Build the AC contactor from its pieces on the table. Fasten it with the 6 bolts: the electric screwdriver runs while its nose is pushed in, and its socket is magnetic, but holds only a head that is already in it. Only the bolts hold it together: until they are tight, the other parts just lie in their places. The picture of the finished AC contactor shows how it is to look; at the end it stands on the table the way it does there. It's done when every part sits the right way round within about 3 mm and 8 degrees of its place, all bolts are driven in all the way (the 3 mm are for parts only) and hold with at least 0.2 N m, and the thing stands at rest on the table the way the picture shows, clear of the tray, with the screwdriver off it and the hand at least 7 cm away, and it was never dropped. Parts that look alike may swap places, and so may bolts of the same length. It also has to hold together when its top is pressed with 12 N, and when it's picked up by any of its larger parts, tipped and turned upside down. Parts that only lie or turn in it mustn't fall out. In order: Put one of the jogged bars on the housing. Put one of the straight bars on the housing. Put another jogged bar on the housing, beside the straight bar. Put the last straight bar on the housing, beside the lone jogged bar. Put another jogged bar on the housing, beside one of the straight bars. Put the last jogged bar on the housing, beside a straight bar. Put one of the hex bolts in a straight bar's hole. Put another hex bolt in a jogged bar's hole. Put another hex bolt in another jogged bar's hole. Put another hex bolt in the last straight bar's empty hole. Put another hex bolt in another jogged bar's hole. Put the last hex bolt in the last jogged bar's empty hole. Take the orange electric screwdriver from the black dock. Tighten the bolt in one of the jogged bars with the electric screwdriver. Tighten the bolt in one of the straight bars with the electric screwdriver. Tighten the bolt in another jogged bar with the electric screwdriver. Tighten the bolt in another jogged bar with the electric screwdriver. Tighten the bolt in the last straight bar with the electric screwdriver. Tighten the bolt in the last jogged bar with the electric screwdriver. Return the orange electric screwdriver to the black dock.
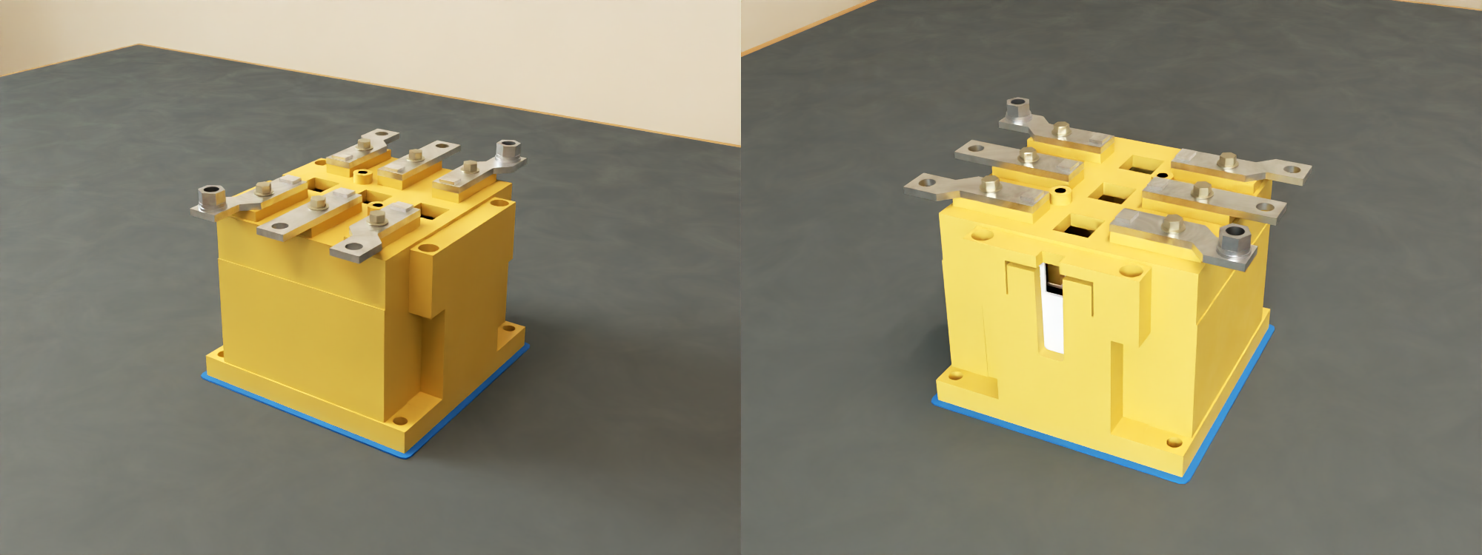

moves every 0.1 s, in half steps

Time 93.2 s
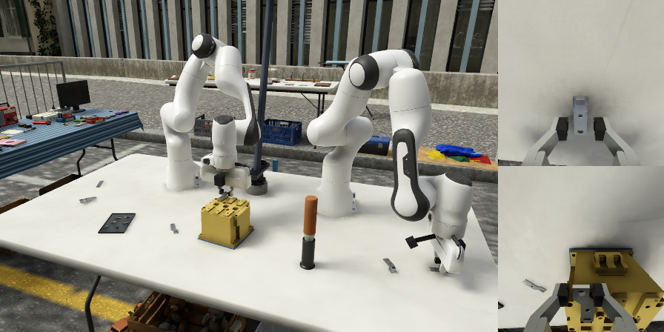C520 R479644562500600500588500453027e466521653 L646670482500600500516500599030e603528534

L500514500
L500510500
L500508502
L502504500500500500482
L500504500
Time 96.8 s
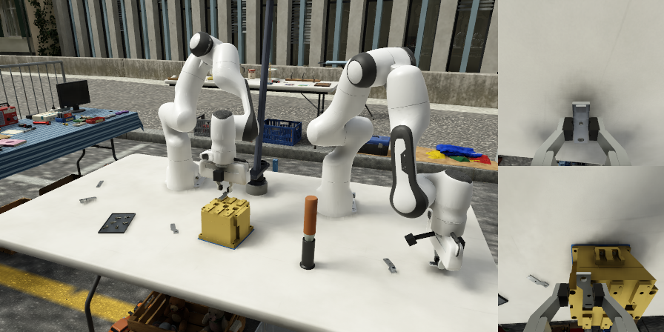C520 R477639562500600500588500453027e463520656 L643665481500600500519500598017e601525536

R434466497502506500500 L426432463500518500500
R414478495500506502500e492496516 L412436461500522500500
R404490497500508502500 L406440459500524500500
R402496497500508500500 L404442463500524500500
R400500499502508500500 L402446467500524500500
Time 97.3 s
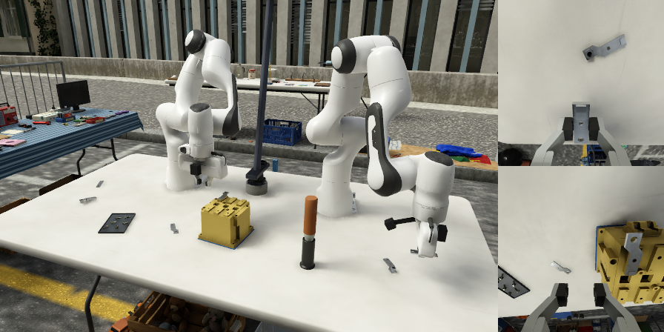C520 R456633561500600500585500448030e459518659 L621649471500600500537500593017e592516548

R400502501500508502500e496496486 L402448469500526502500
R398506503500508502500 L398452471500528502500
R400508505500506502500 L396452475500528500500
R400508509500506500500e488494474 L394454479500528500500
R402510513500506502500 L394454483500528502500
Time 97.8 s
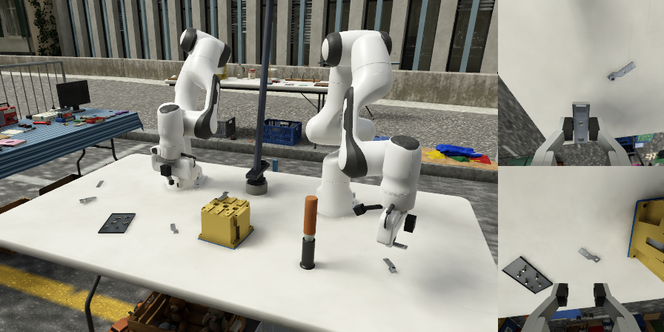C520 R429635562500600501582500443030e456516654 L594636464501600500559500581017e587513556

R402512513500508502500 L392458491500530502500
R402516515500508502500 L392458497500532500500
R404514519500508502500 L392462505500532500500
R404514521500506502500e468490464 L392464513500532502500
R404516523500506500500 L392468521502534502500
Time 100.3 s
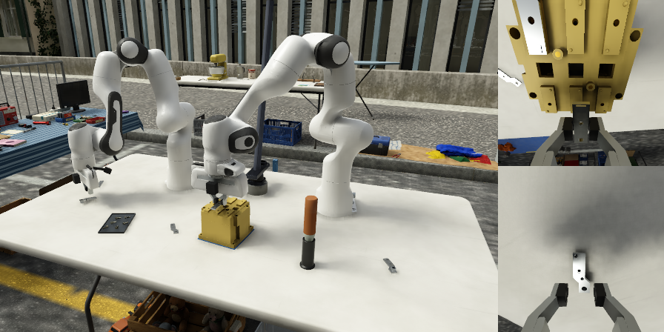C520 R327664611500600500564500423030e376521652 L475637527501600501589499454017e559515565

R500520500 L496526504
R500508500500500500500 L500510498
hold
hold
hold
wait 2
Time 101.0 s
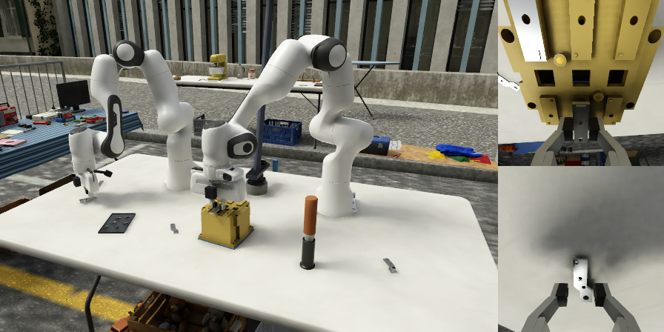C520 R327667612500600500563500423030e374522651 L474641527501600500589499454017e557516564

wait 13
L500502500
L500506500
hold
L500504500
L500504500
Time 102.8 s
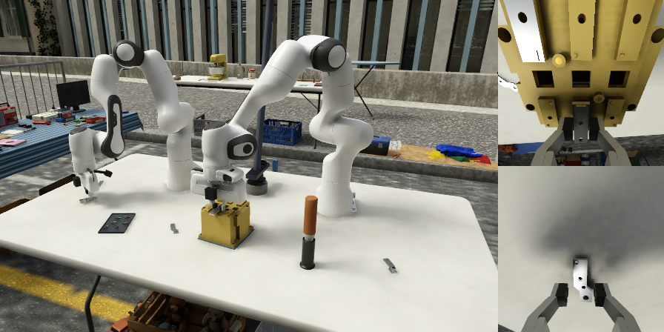C520 R327667612500600500563500423030e374522651 L474642527501600500589499454017e557517563

L500506500
L500506500
hold
L500504500
hold
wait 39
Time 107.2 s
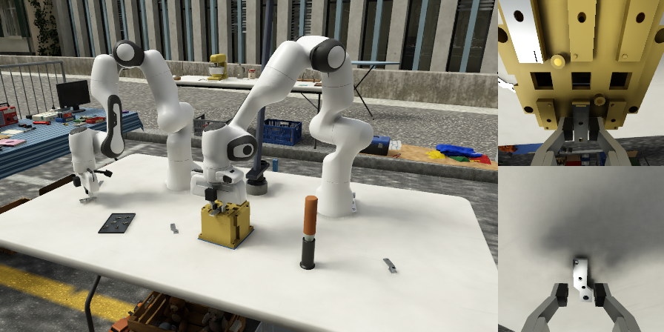C520 R327667612500600500563500423030e374522651 L474643527501600500589499454017e556517563

L500502500500500500515
R500508500 L500502500500500500510
R500518502
R500522502
R500518502 L500500500
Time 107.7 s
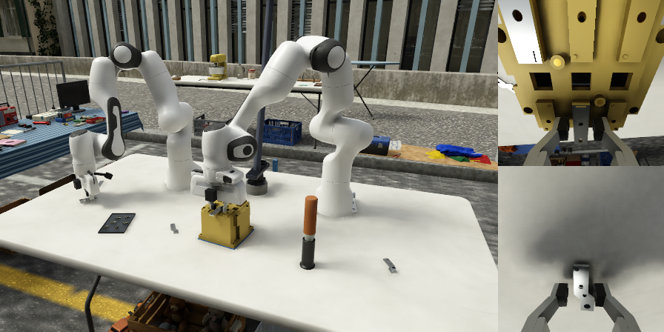C520 R327670612500600500563500423030e371524651 L474643527501600500589499454027e556517563

R500512500
R500508500500500500481
R500506500
hold
hold
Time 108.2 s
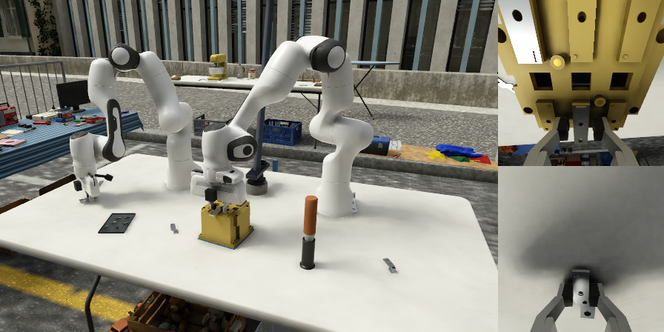C520 R327672612500600500564500423018e369526650 L474643527501600500589499454027e556517563

hold
hold
hold
R500502500500500500490
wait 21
R500500500
R500486500 L500492500
R502468496 L500480500
R510444484504496500500 L500462500
R522428466508490500500 L500448500502500502505
R535424448512484498500 L494434498506504506500
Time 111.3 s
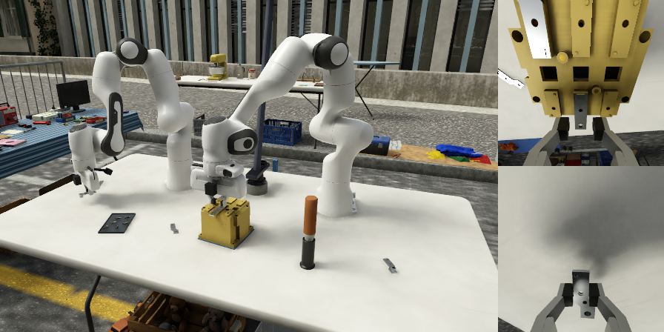C520 R329661609499600502566502425018e379519649 L474636527500600500589500454027e560515566

R547430436514482496500 L488428498508506510500
R557438429512482494500 L482434498510508516500
R561444427510480492500 L480444500514510520500
R567448427508480490500 L482456498516510520500
R569450427506482488500 L480464496514510522500
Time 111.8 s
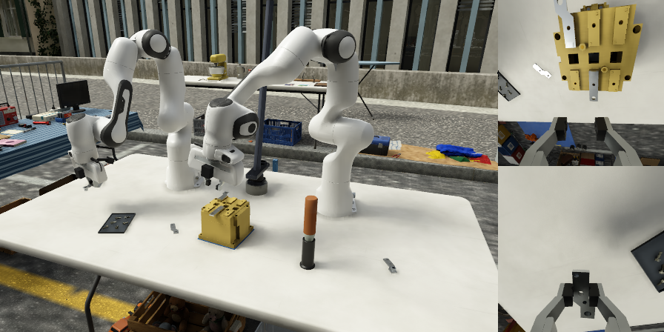C520 R343646591503599512578505437018e401511639 L470620527486598511583518448032e567511572

R575450429500484486500 L482474496514510522500
R579452433496486484500 L484480498514510522500
R583454435490488482500e586498485 L486482498512510522500
R589456439486488480500 L486482498512510524500
R593458443480488478500 L488484498512510524500
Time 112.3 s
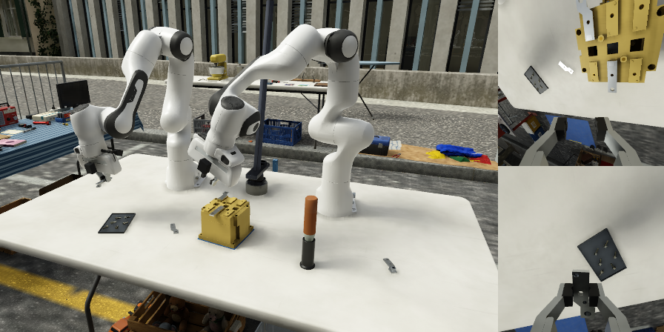C520 R364634574515598508585491448018e423509634 L466614526467591525572541444032e568511572

R593460447476490476500 L490486498512510524500
R591464453472492474500 L492488498512510524500
R588466459470492474500 L494490498512508524500
R584470463470492474500 L496490498510508524500
R580474465470492474500e528502522 L496492498510508524500
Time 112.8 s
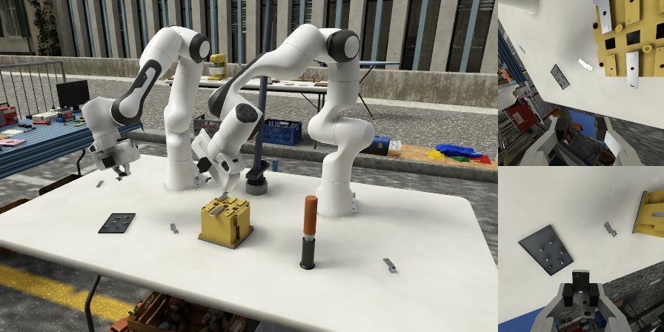C520 R388625563536592488584462461018e437510641 L464611526451579537555561443032e568511571

R576478469470492474500 L498492498510508524500
R574478469468494476500 L498494496510508526500
R572478471470494476500 L498494498510508526500
R570480473470494476500 L500496498510506526500
R568482473470492476500 L502494498510506526500
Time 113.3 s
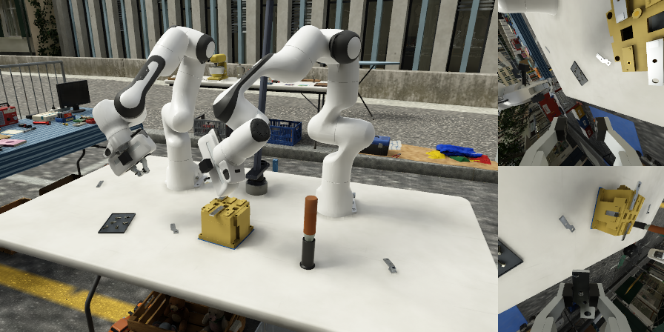C520 R408619555556576469575437480018e441510646 L463609525437562547534576445032e568512568

R566486475468492476500e492498502 L502496496510506526500
R566488475470494474500 L502496496510506526500
R566488473470496474500 L502496496508506526500
R568488471470494476500 L500496496508504526500
R568490471468494476500 L500496496508504528500
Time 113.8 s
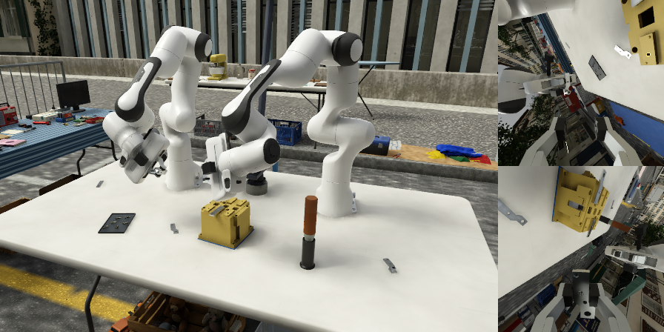C520 R426616548573552455560420504018e437509645 L463608525427542554512586450032e567513563

R570490471470496474500 L502498496508504528500
R574490469470498474500 L500496496508504528500
R584492465470498476500 L500498496508504526500
R592494461472498478500 L498496496508502526500
R586496463480498482500 L496498498508502526500
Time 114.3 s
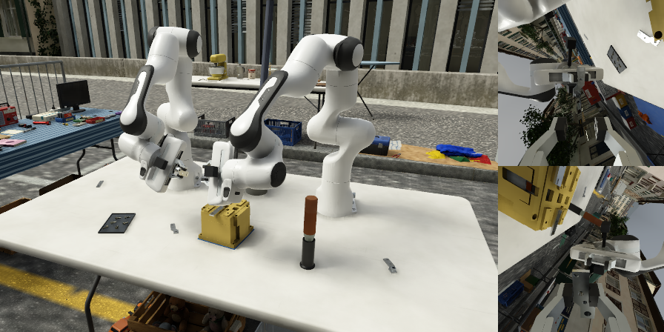C520 R447614539583522448541414529018e425509637 L463607524421519559488589455032e566516556

R574498469488500488500 L494498500508502526500
R552500479 L490498504506500524500
R534500486498500498500 L486498506506500520500
R514500494 L480500514504500512500
L476500518502500506500
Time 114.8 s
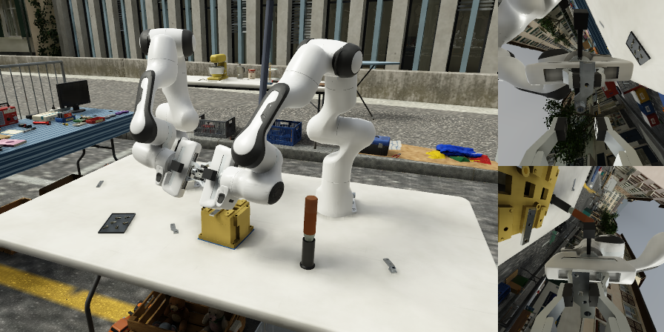C520 R460613534584514448536413534018e421510631 L460607525420501560471587459032e563520549

R500502500 L472498522
L474500520
R500500500 L478500516
L484500510
L494500504
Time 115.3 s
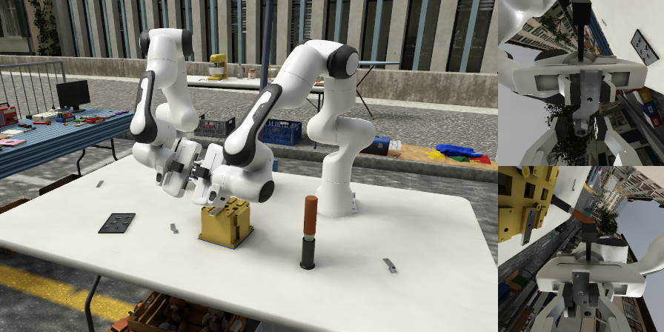C520 R460614534584514448536413534018e421510631 L454607529420500560470586460032e561520550

L498500504
hold
hold
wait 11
L502502502502500502500
L502504502504500502479
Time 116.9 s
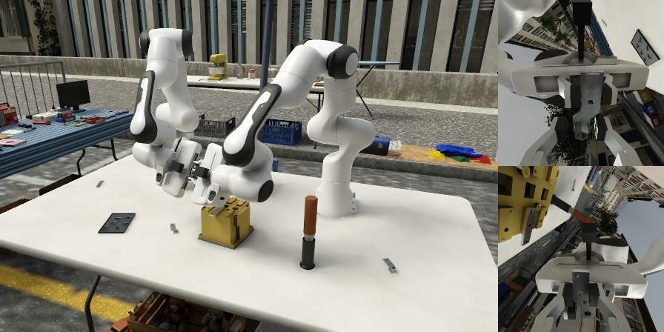C520 R460614534584514448536413534018e421510631 L454607530420500560470587460032e561521550

L502504502
hold
hold
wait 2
L500500500500500500490
hold
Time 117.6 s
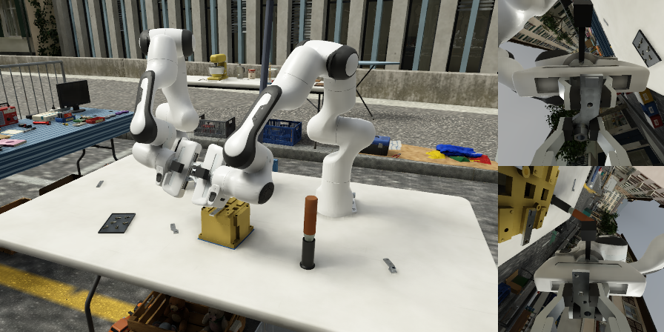C520 R460614534584514448536413534018e421510631 L454607530420498560469587461017e561521549

hold
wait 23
R500500500500500500515
R500500500500500500513
hold
hold
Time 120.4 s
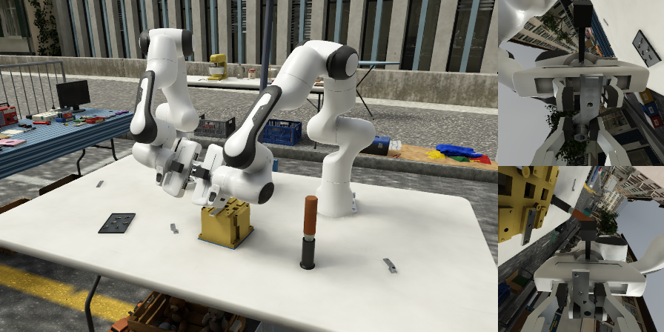C520 R460614534584514448536413534031e421510631 L454607530420498560469587461017e561521549

R494500504 L504500496
R480498514 L514500490
R458498526500500502500 L522500484500498496500
R434500539502500504500 L524500482498500492500
R413510547506500510500 L518502484496500488500
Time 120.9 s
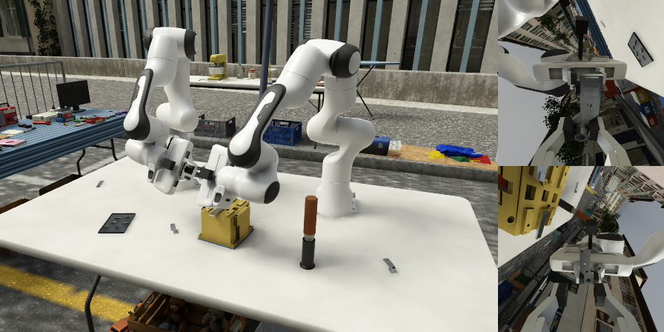C520 R449614540583517448538414533031e424509635 L458607527419502559473588460017e562520550

R405522551510500516500e522496524 L510504486494500480500
R403534553512498522500 L504504492494500474500
R405540555512498524500 L500502496492498470500
R405542555514498526500 L498504498490498468500
R407544557514498528500 L496504500490498468500
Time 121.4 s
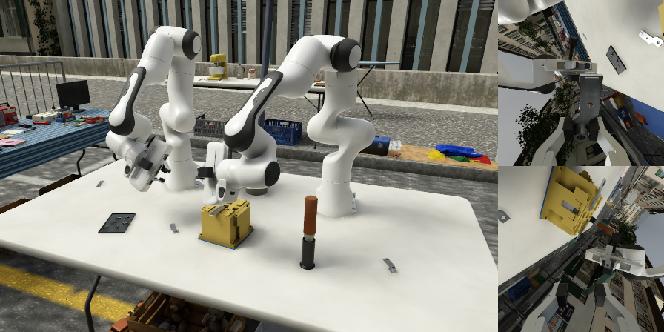C520 R424623554578539451555420525031e427508640 L459609525422525558496589455017e564516556

R407542559514498526500 L494504498490496468500
R405540563514498526500 L494502498490496468500
R405538565516498526500 L494504498490496468500
R407538567514498526500 L496504498490494468500
R411538569514498524500 L496506500490492470500
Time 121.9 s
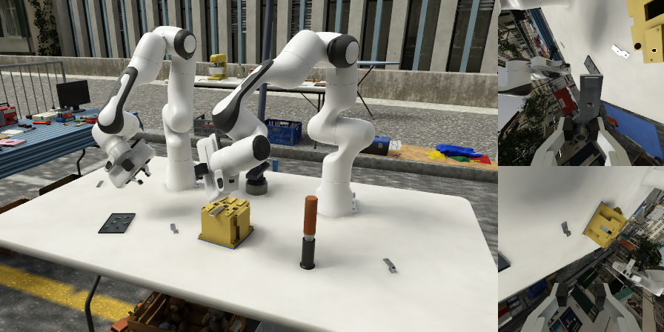C520 R400633571567560457571432517031e424508641 L458610525431551551524583449017e565514562

R413536571514498522500e484500496 L496504498488492470500
R413532573514498522500 L498506498488494470500
R413530575514498524500 L498506498488492470500
R413528575514498524500 L498508500490492470500
R415528577514498522500 L498508500488490470500
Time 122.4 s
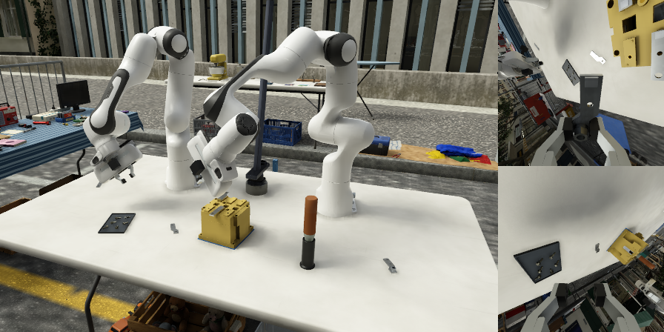C520 R378640591554577466583446512031e418508641 L457612524445573541549567445017e565513566

R415526581514498522500 L500510500488490470500
R415524583514498522500 L500510500488490472500
R415524583514496522500 L502512500486490472500
R419526583514496522500 L502516500486490472500
R419524585514498524500 L502518502486490472500
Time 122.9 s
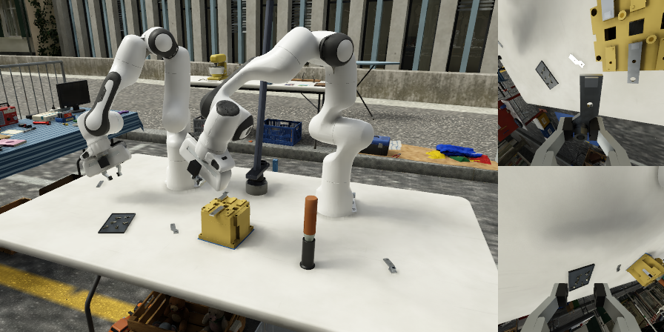C520 R356647612540589476592461509031e409509644 L458615524464589527570545444017e563513567

R419524587514498524500 L502520500486488474500
R421524589516498524500 L504522504484488474500
R425524589516498524500 L506530504484488474500
R427524591516498526500 L506536504484488474500
R429526595516498526500 L506542504484488474500
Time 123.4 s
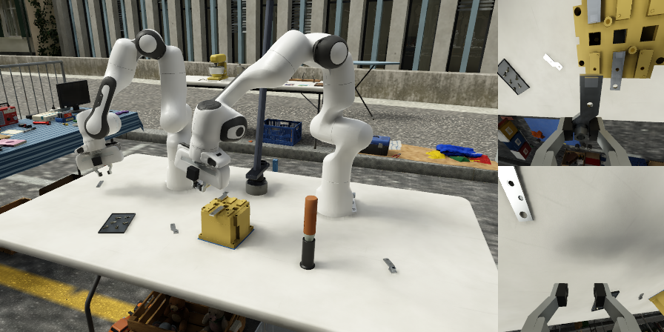C520 R336652636520597488598481507031e399510648 L459623525485598511584518448017e559515566

R429528595516498526500 L506554504484488476500
R431534593516498524500 L506568504486490480500
R437542583514498522500e434528535 L504572504490494486500
R451550565512498518500 L502562504494496492500
R468548544508498514500 L500548502
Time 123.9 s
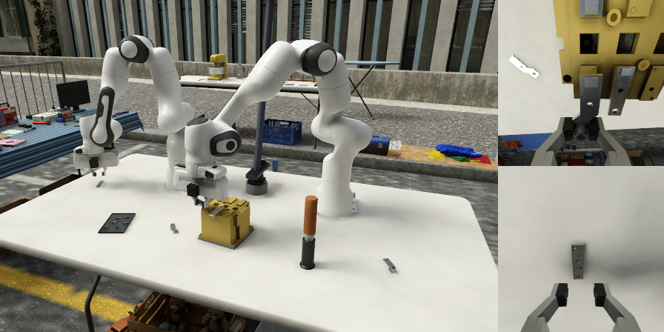C520 R321662656502600499600498508031e383516656 L460639525499600501589501454017e550520563

R486540522 L500532500
R494524508502500504500 L500518500
R498512500
hold
R500500500
hold
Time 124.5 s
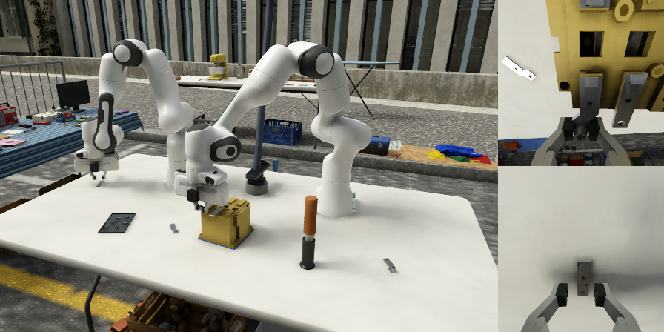C520 R320667658500600500600500508031e377520657 L460642525499600501589502453017e548522561

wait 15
L500502500
L500504500
L500504500
L500504500
L500504500
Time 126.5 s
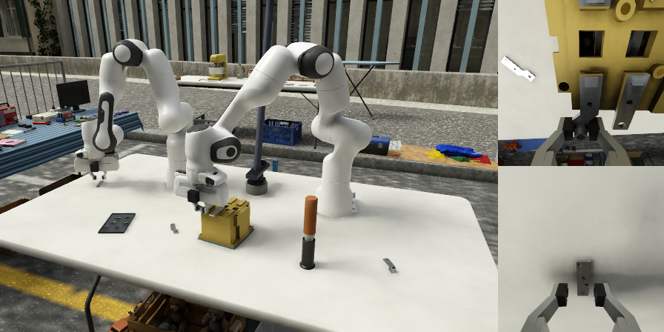C520 R320667658500600500600500508031e377520657 L460643525499600501589502453017e548522561

L500506500
L500506500
hold
L500502500
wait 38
L500502500500500500515
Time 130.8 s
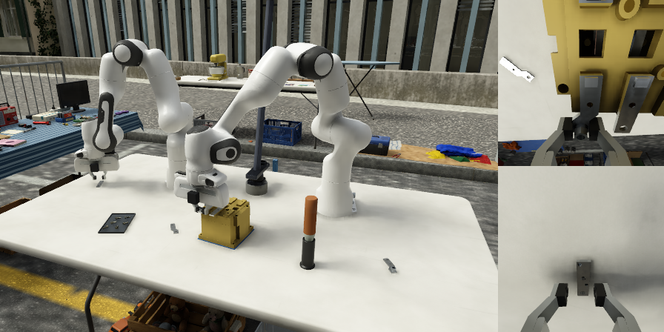C520 R320667658500600500600500508031e377520657 L460644525499600501589501453017e547522561

R502508500 L500502500500500500510
R504520500
R506526500
R504520500
R500512500
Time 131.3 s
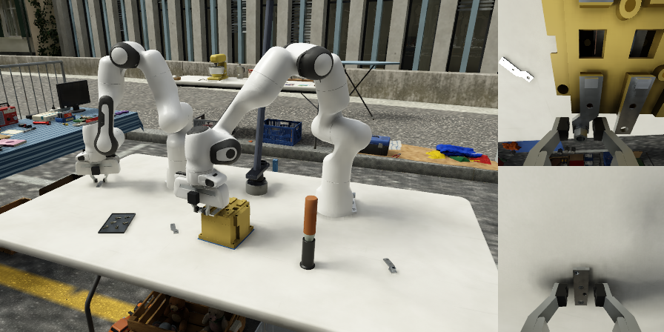C520 R321671658500600500600500509031e373523657 L460644525499600501589501453027e547523561

R500508500500500500481
R500504500
R500502500
R500502500
R500502500
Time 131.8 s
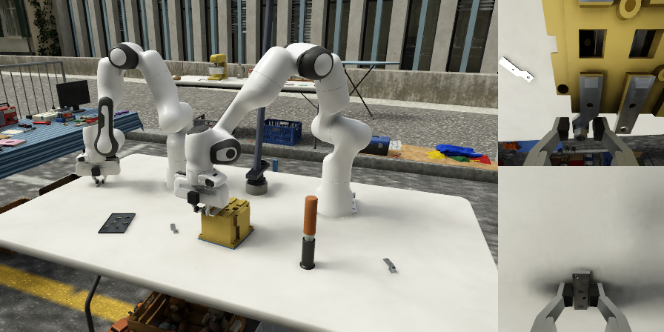C520 R321672658500600500600500509018e372524657 L460644525499600501589502453027e547523561

hold
hold
R500502500500500500490
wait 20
R500500500 L500498500
R500486500 L500490500
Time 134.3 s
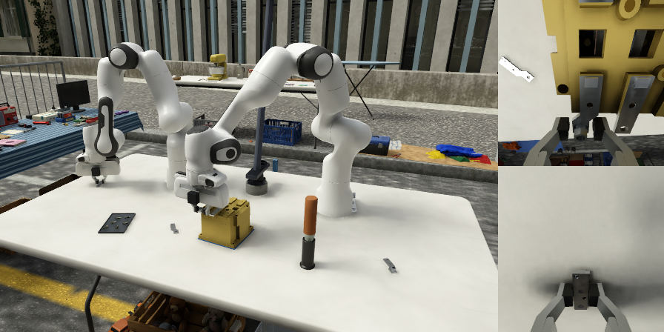C520 R321672658500600500600500509017e372524657 L460644525499600501589501453027e547523561

R502466498 L500478502
R508438484498496498500 L500460500
R520424466494490492500 L500444500502498502505
R535424444488484486500 L502434500506494506500
R549438429484480480500 L504434502510492512500
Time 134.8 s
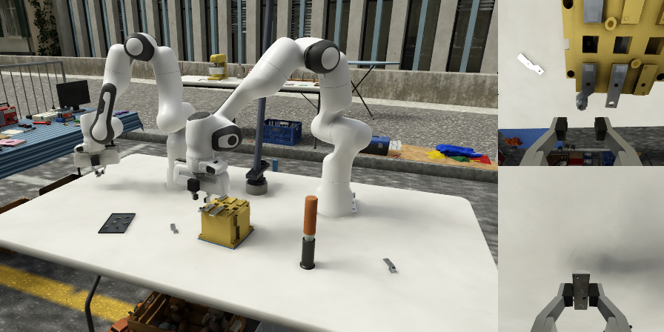C520 R326656649506600495598495517017e389514655 L460631526495600503590506456032e553518564

R559450415480476478500 L506442502512488516500
R563456411478474476500 L504450502516486518500
R567462409476474478500 L506462502518486516500
R569468409476474478500 L506468500518486518500
R571472409474476480500 L506476504520486518500
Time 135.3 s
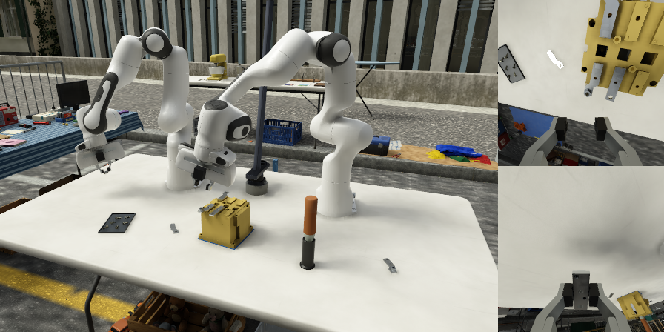C520 R343646627528594481590482541017e405509646 L462620526478596516591526469032e562513569

R571474411474478480500 L506478500520486518500
R573476413472478482500 L506482502520488516500
R577478415472478482500 L506484502520488516500
R579480417472478482500 L506484502520486516500
R581480417470480484500 L506484500522486516500
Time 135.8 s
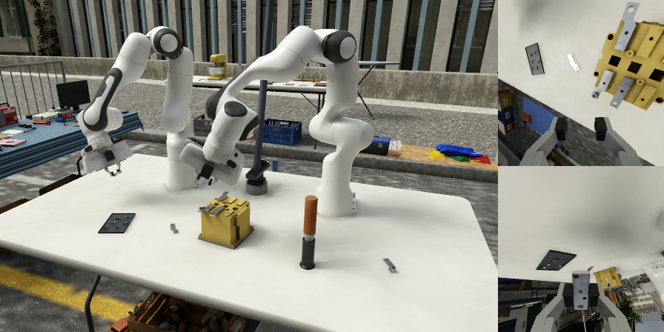C520 R363641605547582468576481562017e414508643 L463616527460587529589545487032e566512571

R581480419470482484500 L506488502522488514500
R583480421470482486500 L506488502522488514500
R585480421468482486500e516500490 L506488502522490514500
R585478421468484486500 L504490500524490516500
R585478423468484486500 L504492500524490514500
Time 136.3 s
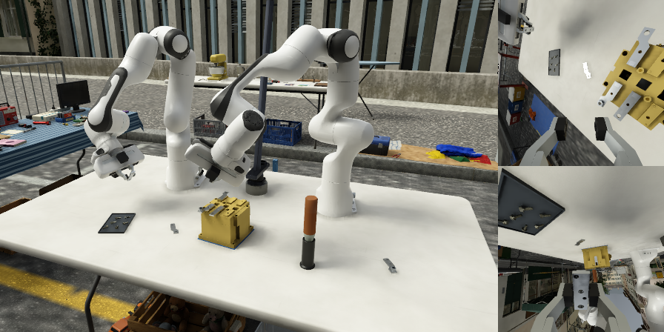C520 R385635584561566457564491577017e420508641 L464613527445573540582557507032e568511571

R587478425466486486500 L506492502524490514500
R589478427464486488500 L506490504524490514500
R589478427464488488500 L506492502526490514500
R589478431464488488500 L506492502526492512500
R587478435464488488500 L506494502526494512500
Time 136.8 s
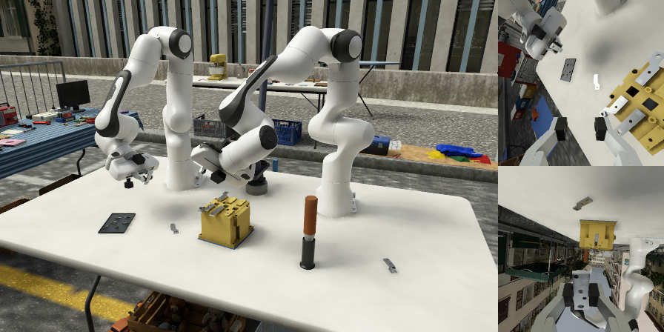C520 R408630566573544448553510584017e420508639 L466610528433556549573563527032e569511569

R585476437462490488500 L504492502526494514500
R585476437462492488500 L506494500526492514500
R585474439462494490500 L506492502526494512500
R587472441462494490500 L506492504528496512500
R589472441462496490500 L506494504528496512500
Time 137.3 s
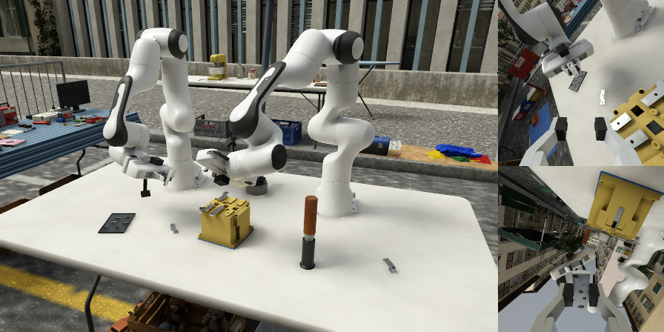C520 R430623550580518443549534580017e415510634 L467608529425535556563562546032e569512566

R593470441464498490500 L504496502526496512500
R595468443468498490500 L502492504526496512500
R595468445474500492500e482512470 L504492504528496512500
R585472451482500494500 L502494506528498512500
R570476459488500498500 L498494508526500512500
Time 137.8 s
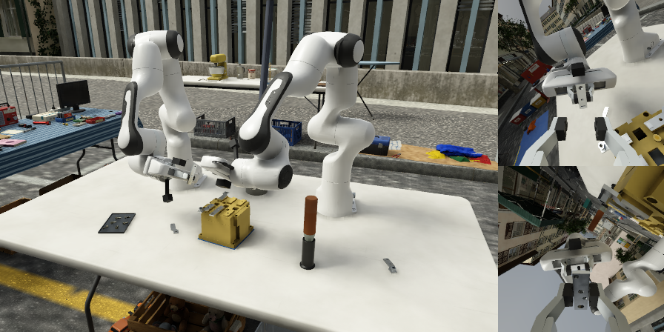C520 R453616536582499442551548571017e410512626 L468606530420512559555556562032e567514560

R548482473494500498500 L494494512524500510500
R530490484 L492496512520500508500
R514496492 L484498516514500506500
L476500520508500504500
L472500524
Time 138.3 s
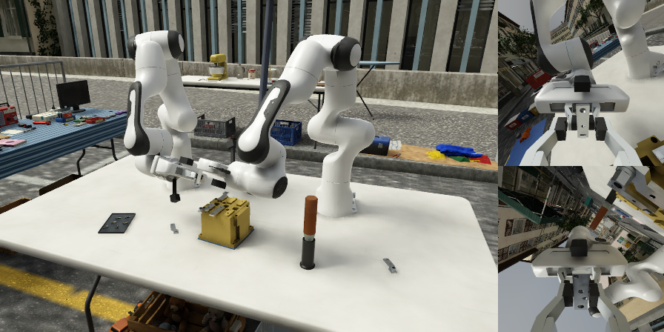C520 R459614533581498442551549570017e410513624 L463606534420500560552550570032e564516557

L474500522
L478498516
L486500510
L494500504
L498500502
